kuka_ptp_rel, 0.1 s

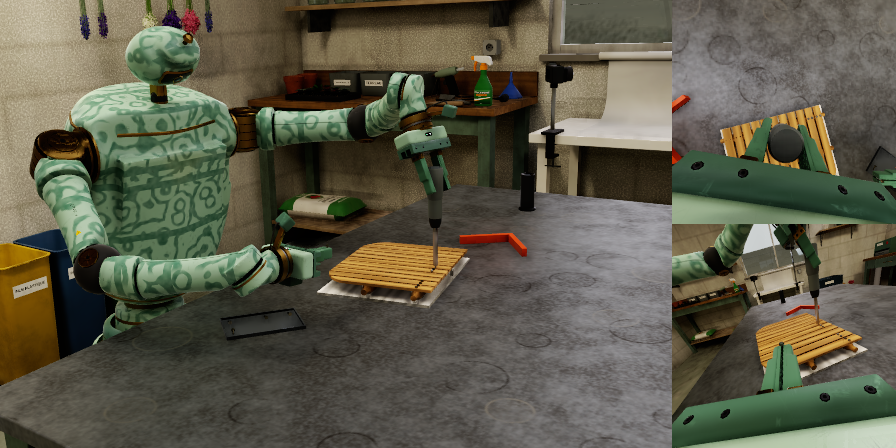R joints 70 16 -52 66 146 -71 120, 608 47 869, -9 99 -11, 100 9 0, 2. L joints 106 42 -69 78 107 -106 61, 699 291 969, 43 -5 -90, -10 -100 0, 34. Torso joints 175. Base. Camera 1631 -921 1314, -69 68 -26, 71 71 -4

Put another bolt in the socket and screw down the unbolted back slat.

R: PTP_REL {A1 0.01, A2 -0.03, A3 -0.01, A4 -0.05, A5 0.00, A6 -0.01, A7 -0.01}
R: GRIP(0.0)
L: PTP_REL {A1 -0.09, A2 -0.01, A3 0.01, A4 -0.04, A5 -0.09, A6 0.10, A7 -0.08}
L: GRIP(24.0)
